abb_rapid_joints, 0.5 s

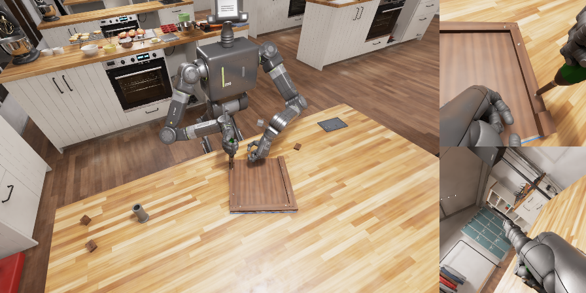R joints 16 36 -56 130 120 81 -15, 443 -156 219, 93 38 4, 37 -93 5, 0, tips 65 95 80, 22 39 71, 5 38 70, -11 35 68, -28 41 73. L joints 45 15 -55 97 64 -78 57, 370 -86 82, -62 -43 -65, -78 39 49, 5, tips 17 -32 107, 18 -61 107, 6 -43 74, -10 -41 66, -21 -39 60. Torso joints 283. Base. Camera 1011 -471 850, -68 25 -69, 41 91 -7
T_ROB_R: MoveAbsJ [15.5,35.9,-55.9,129.9,119.9,80.7,-14.7], vmax, fine, tool0;
T_ROB_R: g_MoveTo 0.0;
T_ROB_R: Set_thumb [65.5,95.3,79.9];
T_ROB_R: Set_index [21.8,39.4,70.8];
T_ROB_R: Set_middle [5.3,38.1,70.2];
T_ROB_R: Set_ring [-11.3,35.4,68.3];
T_ROB_R: Set_little [-28.1,40.9,72.8];
T_ROB_L: MoveAbsJ [45.0,15.5,-54.9,96.7,63.6,-78.0,56.8], vmax, fine, tool0;
T_ROB_L: g_MoveTo 5.0;
T_ROB_L: Set_thumb [17.5,-32.2,106.6];
T_ROB_L: Set_index [18.3,-61.4,107.5];
T_ROB_L: Set_middle [6.1,-43.1,74.1];
T_ROB_L: Set_ring [-9.6,-40.6,65.8];
T_ROB_L: Set_little [-21.4,-39.5,59.7];
Set_torso [283.2];
Set_base [0.0,0.0,0.0];

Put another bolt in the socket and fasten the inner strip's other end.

T_ROB_R: MoveAbsJ [14.8,35.9,-56.2,128.4,118.9,80.1,-13.0], vmax, fine, tool0;
T_ROB_R: Set_thumb [63.9,95.9,79.4];
T_ROB_R: Set_index [22.2,41.3,67.2];
T_ROB_R: Set_middle [5.4,40.3,66.0];
T_ROB_R: Set_ring [-11.9,36.8,64.7];
T_ROB_R: Set_little [-28.2,41.6,72.0];
T_ROB_L: Set_thumb [17.4,-32.3,106.6];
T_ROB_L: Set_index [18.3,-61.2,107.3];
T_ROB_L: Set_middle [6.0,-43.4,73.8];
T_ROB_L: Set_ring [-9.7,-40.6,65.0];
T_ROB_L: Set_little [-20.9,-39.3,59.4];
Set_base [0.0,-0.1,0.0];
